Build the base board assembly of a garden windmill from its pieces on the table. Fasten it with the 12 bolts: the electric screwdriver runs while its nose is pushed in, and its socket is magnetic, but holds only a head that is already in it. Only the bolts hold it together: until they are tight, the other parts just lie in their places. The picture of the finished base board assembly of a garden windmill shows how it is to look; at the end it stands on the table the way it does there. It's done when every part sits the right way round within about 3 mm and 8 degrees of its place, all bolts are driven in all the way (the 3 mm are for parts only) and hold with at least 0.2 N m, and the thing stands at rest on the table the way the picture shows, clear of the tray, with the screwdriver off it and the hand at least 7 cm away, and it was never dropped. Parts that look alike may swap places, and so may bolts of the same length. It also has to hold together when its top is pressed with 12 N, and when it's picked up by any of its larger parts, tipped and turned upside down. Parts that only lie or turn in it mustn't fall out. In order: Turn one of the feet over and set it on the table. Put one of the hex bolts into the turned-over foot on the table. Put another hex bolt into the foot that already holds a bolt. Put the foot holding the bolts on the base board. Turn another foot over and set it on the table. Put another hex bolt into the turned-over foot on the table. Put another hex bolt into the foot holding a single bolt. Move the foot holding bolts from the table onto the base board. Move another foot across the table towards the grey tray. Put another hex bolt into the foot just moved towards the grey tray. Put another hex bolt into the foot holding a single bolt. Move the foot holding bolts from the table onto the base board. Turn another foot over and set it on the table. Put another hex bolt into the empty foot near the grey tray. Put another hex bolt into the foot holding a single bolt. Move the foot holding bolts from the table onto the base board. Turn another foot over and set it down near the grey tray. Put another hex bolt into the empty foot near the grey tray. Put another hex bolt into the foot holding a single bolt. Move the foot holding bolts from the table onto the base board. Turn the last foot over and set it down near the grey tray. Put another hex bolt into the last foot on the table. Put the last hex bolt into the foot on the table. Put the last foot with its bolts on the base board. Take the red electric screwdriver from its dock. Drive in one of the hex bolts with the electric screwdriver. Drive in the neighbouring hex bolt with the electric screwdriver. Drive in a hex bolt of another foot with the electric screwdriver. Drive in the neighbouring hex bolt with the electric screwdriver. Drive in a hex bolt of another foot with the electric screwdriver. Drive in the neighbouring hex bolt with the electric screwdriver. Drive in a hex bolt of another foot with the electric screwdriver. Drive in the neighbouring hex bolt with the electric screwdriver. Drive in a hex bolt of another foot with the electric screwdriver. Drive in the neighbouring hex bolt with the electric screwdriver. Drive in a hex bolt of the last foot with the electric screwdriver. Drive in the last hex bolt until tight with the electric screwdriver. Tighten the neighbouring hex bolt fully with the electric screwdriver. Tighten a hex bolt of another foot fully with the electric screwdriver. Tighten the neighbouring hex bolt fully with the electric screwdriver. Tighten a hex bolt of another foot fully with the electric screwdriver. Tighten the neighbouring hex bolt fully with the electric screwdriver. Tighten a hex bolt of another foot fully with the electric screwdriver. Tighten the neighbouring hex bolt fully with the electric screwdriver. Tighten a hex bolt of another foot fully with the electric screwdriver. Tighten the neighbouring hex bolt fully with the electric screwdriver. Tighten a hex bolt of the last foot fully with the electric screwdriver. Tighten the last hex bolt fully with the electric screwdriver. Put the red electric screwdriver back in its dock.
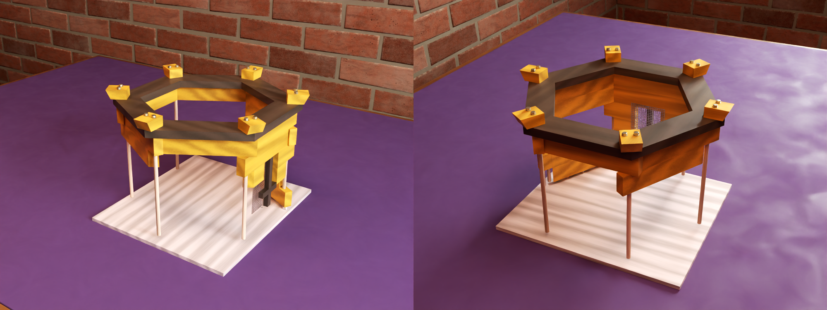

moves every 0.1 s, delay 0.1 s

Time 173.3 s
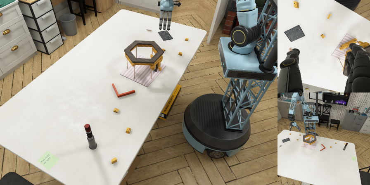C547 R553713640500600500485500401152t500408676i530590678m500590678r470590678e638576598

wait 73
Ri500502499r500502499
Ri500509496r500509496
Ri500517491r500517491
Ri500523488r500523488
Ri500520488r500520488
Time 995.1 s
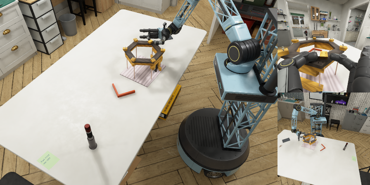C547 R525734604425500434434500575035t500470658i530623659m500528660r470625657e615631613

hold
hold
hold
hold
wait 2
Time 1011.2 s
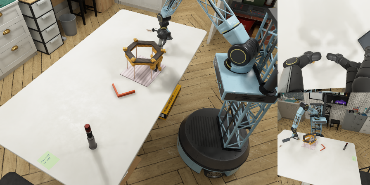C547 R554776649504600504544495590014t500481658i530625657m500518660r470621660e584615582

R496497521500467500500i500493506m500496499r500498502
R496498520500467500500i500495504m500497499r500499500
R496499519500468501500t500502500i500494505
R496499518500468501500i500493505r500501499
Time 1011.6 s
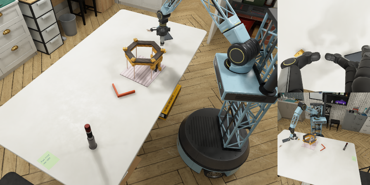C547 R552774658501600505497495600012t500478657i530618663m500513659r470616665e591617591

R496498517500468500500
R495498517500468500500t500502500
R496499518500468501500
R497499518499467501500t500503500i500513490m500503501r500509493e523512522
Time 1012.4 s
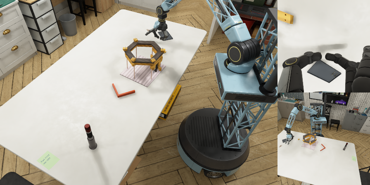C547 R549773673497600503416496555009t500482657i530623658m500515659r470620661e607626606

R497499518500468500500
R497498518500468501500r500504496e518518517
R498497519500467501500r500503497
R499498520500467500500
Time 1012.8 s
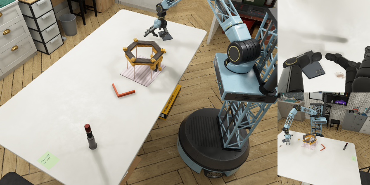C547 R548772681496600501400496504009t500483657i530624657m500515660r470621660e616635615

R499498519500468500500
R499499518500468500500r500503497
R502498519500468500500
R503498520501467500500r500503497
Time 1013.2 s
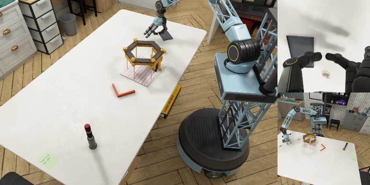C547 R548772688496600499407496463009t500483657i530624657m500515660r470620661e619641619

R505497521501467500500r500503497
R506496521500468500500r500503497
R508497522500468500500r500506494e510522510
R512497522501468500500
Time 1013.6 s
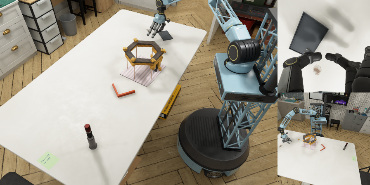C547 R550770697497600497435496424009t500483657i530624657m500515660r470618663e622649623

R514498521501470500500
R513500520500474500500
R510504517500482500500
R508509511501491500500
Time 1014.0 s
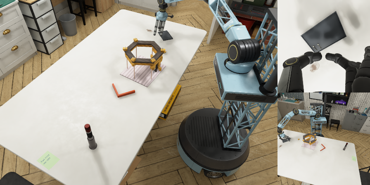C547 R555770706499600496474496404009t500483657i530624657m500515660r470619662e626657626

R504509504
hold
hold
hold
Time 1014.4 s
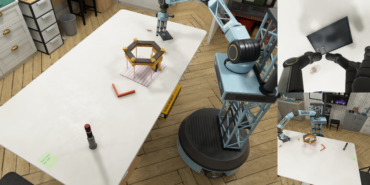C547 R557773709499600497482497402009t500483657i530624657m500515660r470619662e626661627

hold
R500500500
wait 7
R500501500
R503506499500502500500
R505512499499504500500
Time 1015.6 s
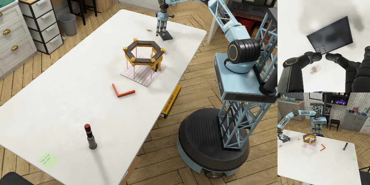C547 R557773709499600497481497402009t500483657i530624657m500515660r470619662e626661627

R506514498499506500500
R504514499500506500500
R503511499500505500500
R501510499500503500500
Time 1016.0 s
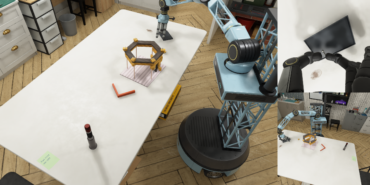C547 R559778708499600496474496403009t500483657i530624657m500515660r470619662e627663628

R501507499500502500500
R500505499
R500503500500501500500
R500503499
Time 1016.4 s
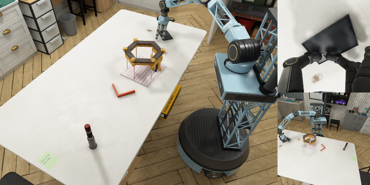C547 R560782708498600496471496404009t500483657i530624657m500515660r470619662e627665628

R500502496
R501500493
R501499492
R501499492
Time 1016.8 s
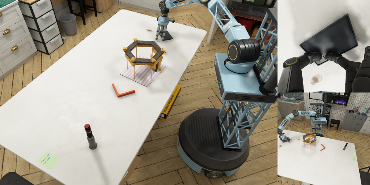C547 R560782707498600496470496405009t500483657i530624657m500515660r470619662e627664628

R500500492
R499499493
hold
hold
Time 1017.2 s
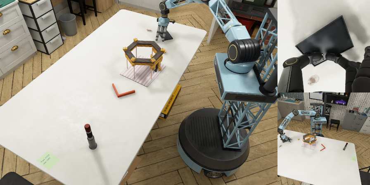C547 R559782703498600496470496405009t500483657i530624657m500515660r470619662e628661628

hold
hold
hold
hold
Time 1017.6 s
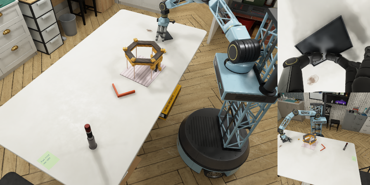C547 R559782703498600496470496405009t500483657i530624657m500515660r470619662e628661628

hold
hold
hold
R500501500
hold
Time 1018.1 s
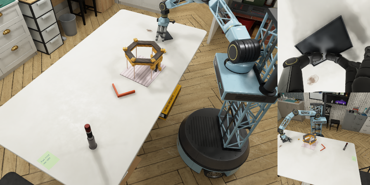C547 R559782703498600496470496405009t500483657i530624657m500515660r470619662e628661628

hold
R499500499
hold
hold
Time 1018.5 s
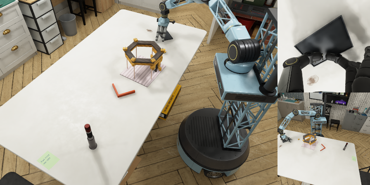C547 R559783703498600496470496405009t500483657i530624657m500515660r470619662e628661628

hold
hold
hold
hold
hold
hold
R500499500
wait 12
Rt500502500m500498500
Rt500505500m500495500
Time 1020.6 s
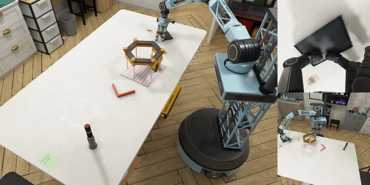C547 R559783703498600496470496405009t500483657i530624657m500515660r470619662e628661628

hold
Rt500504500m500495500
Rt500504500m500495500
Rt500501500m500499500
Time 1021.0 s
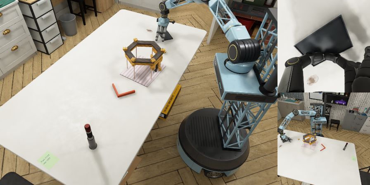C547 R559783703498600496470496405000t500487658i530624657m500510660r470619662e628661628

Rt500500499i500498502m500497498r500505496
R501500499i500494505r500502498
Rt500502499i500493506m500496498r500499500
Ri500492506r500498502
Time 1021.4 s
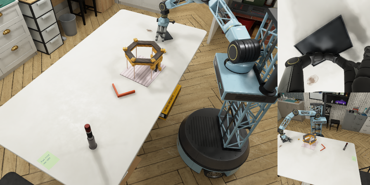C547 R559783703498600496470496405000t500486658i530623659m500509660r470620661e628661628

Ri500493505
Ri500493505r500502498
hold
Rr500501499
